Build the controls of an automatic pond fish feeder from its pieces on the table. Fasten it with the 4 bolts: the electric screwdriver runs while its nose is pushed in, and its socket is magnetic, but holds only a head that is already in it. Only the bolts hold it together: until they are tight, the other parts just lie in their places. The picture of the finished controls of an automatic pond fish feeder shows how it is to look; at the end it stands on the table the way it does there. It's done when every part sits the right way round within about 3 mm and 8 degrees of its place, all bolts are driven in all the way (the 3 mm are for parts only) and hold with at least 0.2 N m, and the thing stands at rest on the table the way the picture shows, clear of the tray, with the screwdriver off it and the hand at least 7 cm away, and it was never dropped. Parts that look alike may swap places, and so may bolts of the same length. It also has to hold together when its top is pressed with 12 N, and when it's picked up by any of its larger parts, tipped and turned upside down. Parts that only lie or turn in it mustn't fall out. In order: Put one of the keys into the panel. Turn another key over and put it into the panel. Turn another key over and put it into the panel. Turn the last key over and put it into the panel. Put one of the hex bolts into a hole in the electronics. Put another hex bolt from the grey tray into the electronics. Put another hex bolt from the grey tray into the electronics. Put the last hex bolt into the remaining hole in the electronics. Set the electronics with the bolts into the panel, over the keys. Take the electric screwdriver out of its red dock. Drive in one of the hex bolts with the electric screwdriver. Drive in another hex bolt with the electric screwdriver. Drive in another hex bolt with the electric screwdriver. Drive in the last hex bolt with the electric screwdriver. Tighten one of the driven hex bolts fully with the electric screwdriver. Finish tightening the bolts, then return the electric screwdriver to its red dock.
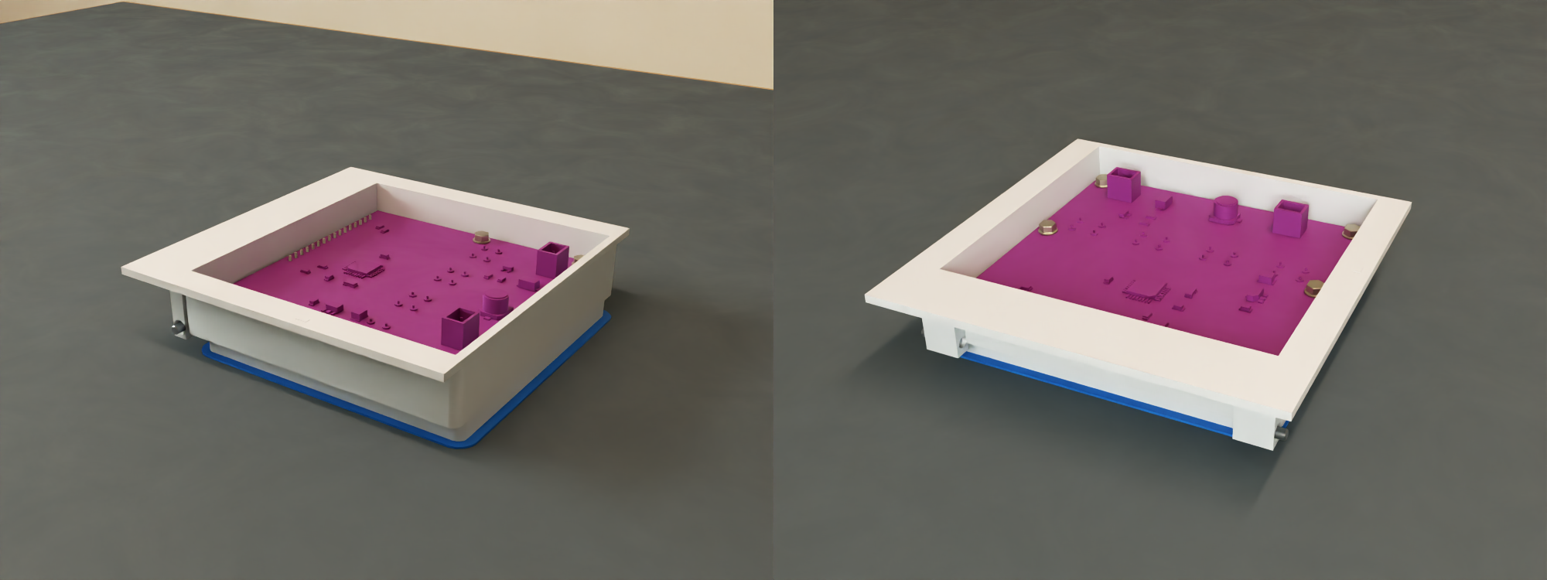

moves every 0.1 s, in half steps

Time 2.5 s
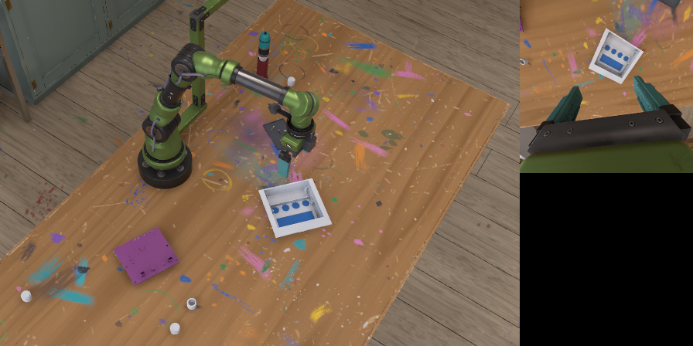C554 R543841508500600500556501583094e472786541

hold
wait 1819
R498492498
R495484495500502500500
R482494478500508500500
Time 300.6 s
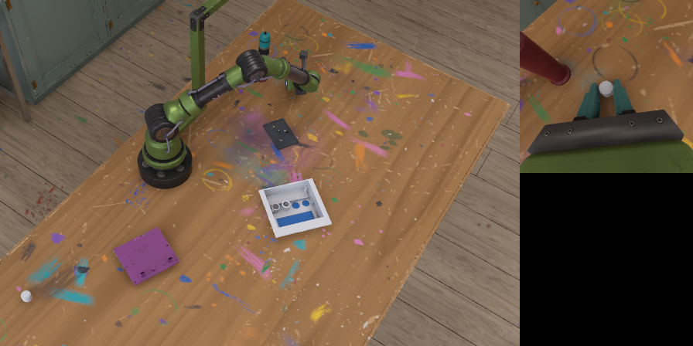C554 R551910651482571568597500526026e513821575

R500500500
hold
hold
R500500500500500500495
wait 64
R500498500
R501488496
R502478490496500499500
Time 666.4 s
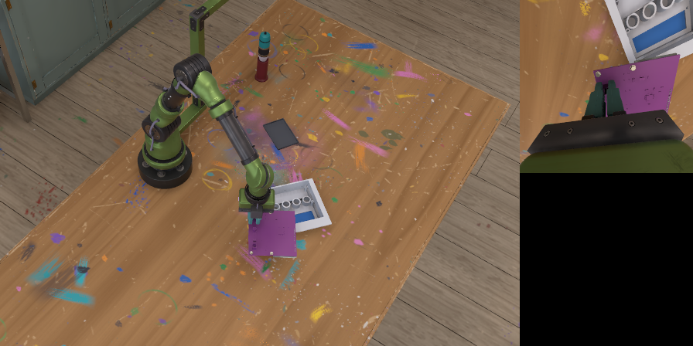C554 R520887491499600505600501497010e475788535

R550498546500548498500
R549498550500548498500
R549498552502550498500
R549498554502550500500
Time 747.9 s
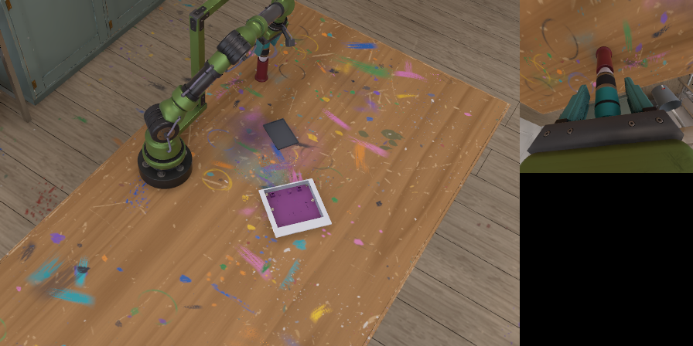C554 R525878656482597518431500428064e500806578

R488516512
R495508505
hold
hold
R500500500500500500460
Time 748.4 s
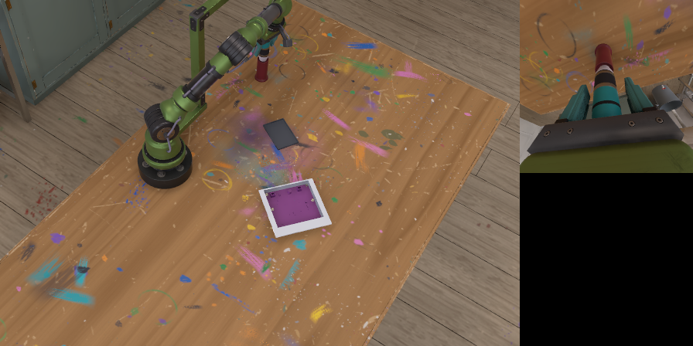C554 R524879657482597518431500428064e501807578

R500500500500500500460
R500500500500500500460
R500500500500500500460
R500500500500500500460
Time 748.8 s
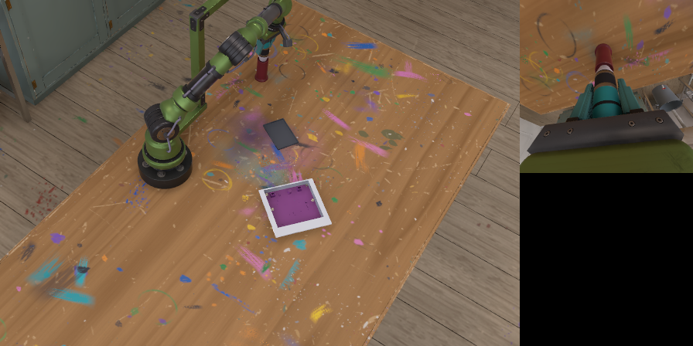C554 R524879657482597518431500428041e501807578

R500500498500500500490
R500500498500500500490
R500500500500500500490
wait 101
R500492500
R500482500
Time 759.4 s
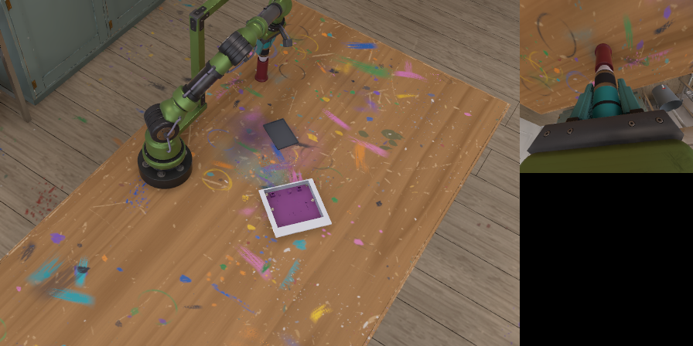C554 R524879657481597518431500428041e501807578

R500468500
R500458502
R502454500
R503454494502500502500
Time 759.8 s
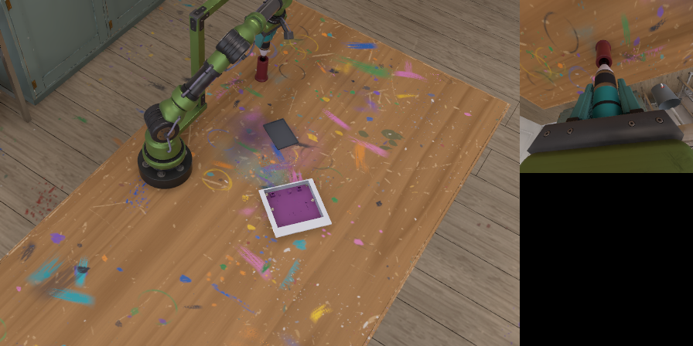C554 R524870657481597518431500428041e499805578

R507458493505500505500
R510462492507500507500
R510466492508500510500
R512470490510500512500
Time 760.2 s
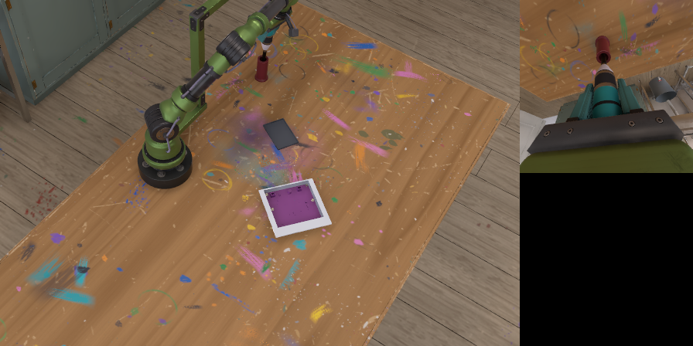C554 R526863655475594523431499428041e499804576

R516472489510500512500
R519472485510500512500
R517472485510500512500
R515474485510500512500
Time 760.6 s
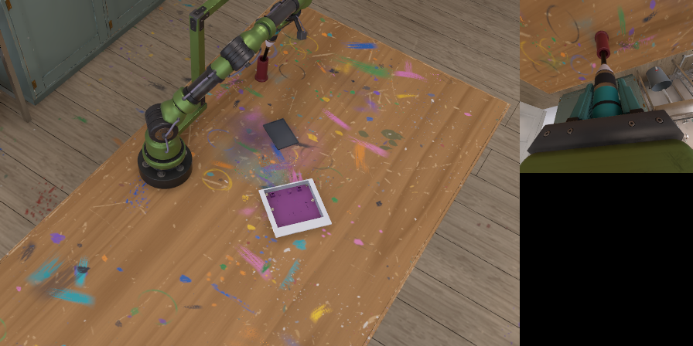C554 R529858653468590529431498428041e502806572

R515476472507500505500
R515478456507500497500
R516480438503506493500
R518484426502512490500
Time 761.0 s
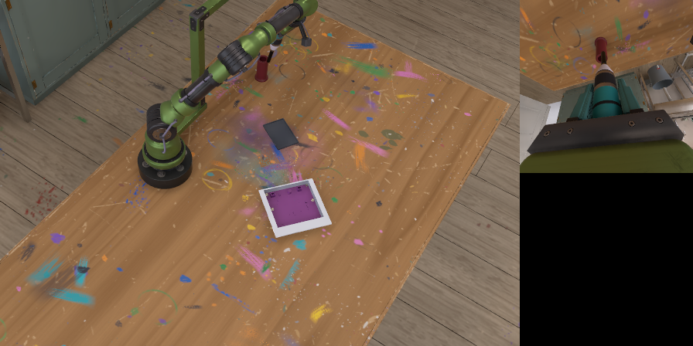C554 R532853644468589534429502429041e501802564

R519488420500526492500
R522492419497540493500
R521498421497552495500
R518502426494560497500
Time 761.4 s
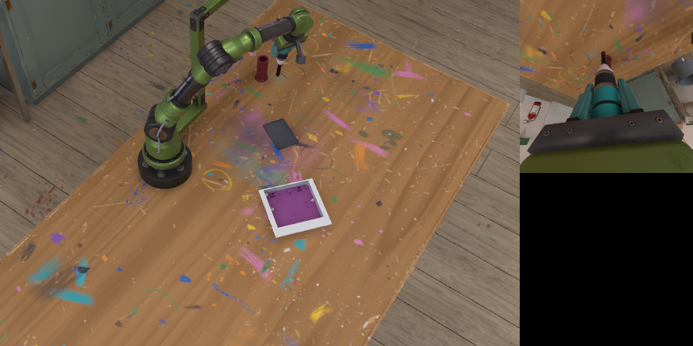C554 R538852624487590541410506457041e488792552

R519502432494562499500
R521502435494562501500
R521504435496564501500
R521506435496564501500
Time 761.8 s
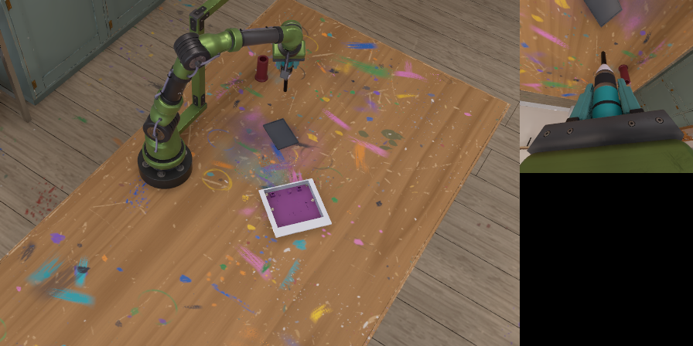C554 R542853610506592539400505503041e473785550

R520506437495564503500
R520506439495562503500
R520506439495562503500
R518506438497564504500
